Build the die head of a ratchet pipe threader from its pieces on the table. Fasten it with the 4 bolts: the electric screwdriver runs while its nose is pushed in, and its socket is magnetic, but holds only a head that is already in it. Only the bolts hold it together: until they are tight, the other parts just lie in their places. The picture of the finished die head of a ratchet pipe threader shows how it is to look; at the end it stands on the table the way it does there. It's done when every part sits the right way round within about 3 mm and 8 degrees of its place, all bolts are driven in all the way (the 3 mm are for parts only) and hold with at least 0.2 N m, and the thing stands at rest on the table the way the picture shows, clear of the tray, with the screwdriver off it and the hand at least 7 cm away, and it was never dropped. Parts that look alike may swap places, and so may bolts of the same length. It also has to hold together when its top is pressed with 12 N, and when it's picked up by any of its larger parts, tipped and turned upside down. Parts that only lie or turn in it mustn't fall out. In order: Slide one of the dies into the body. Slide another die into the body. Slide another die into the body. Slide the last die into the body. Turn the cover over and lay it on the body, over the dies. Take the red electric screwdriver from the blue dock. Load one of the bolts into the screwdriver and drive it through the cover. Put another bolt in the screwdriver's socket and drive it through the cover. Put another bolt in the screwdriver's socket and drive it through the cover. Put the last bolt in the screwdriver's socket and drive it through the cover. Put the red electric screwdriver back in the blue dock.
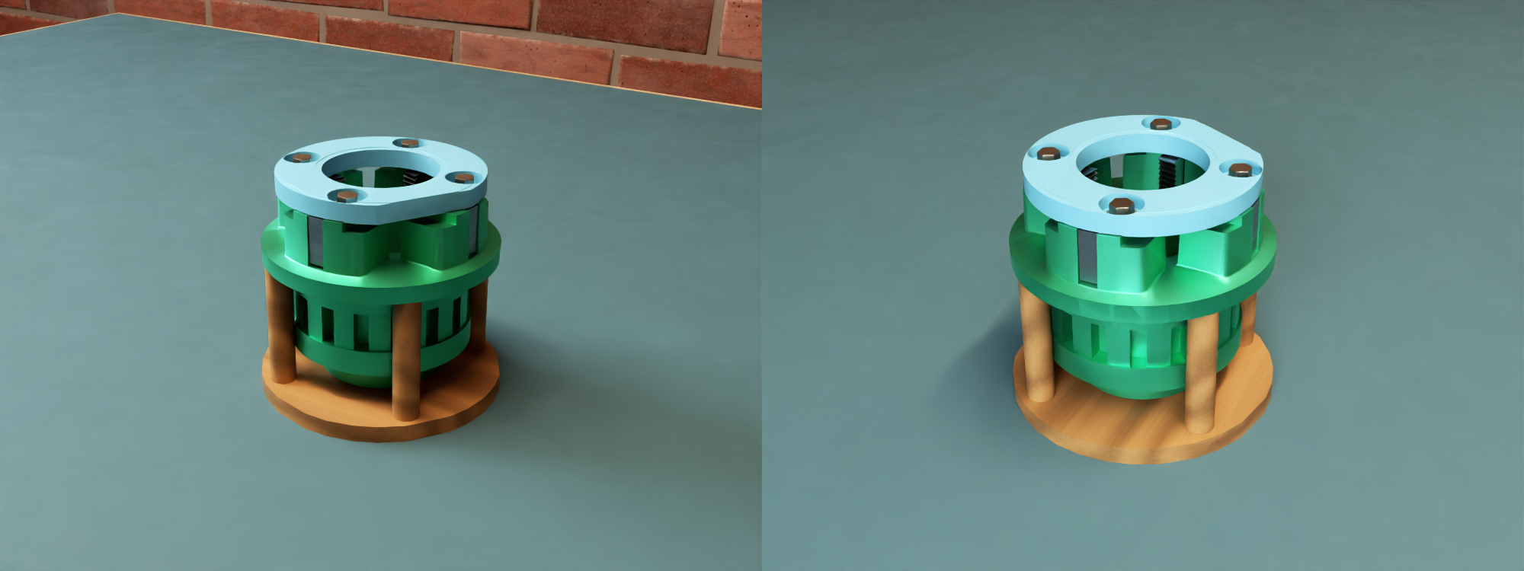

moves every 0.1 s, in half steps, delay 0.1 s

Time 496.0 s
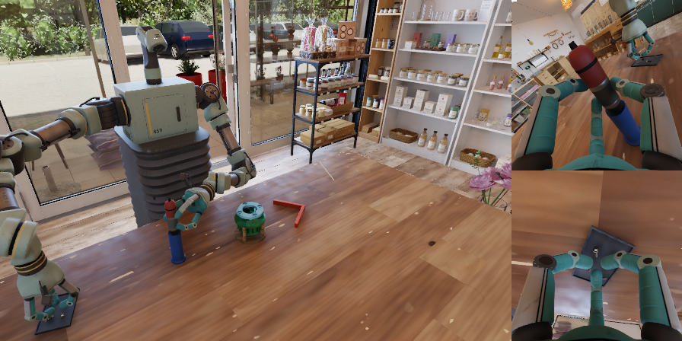C527 R371668383505600505402506480014t500485633i513508632m487507632e330583435 L439637435460501409409500540033t500530646i519489645m482490644e486656552

R500510503
R500510503500498500500 Li491520491
R501510504
R501508504
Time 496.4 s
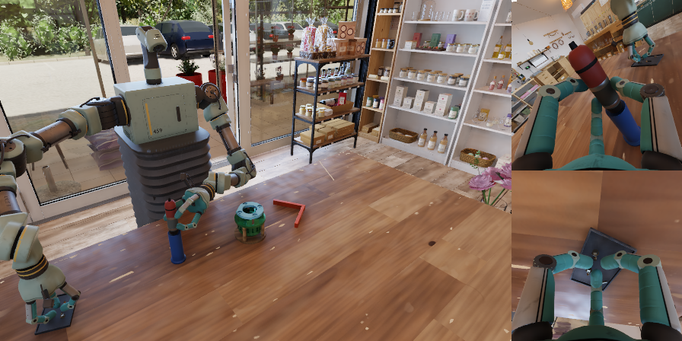C527 R371670383505600505402506480014t500485633i513508632m487507632e331584434 L439637435460501409409500540033t500530646i519489645m482490644e486656552

R501508504
R500508503
R500510503
R500510503
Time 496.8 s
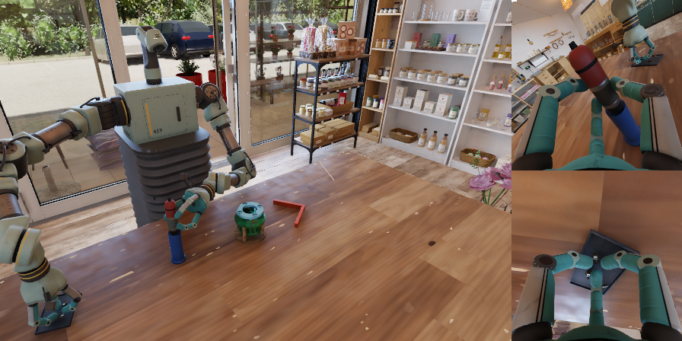C527 R372673383505600505402506479014t500485633i513508632m487507632e332585434 L439637435460501409409500540033t500530646i519489645m482490644e486656552

R500510503
R500508503
R500506503
R500496503i500500501
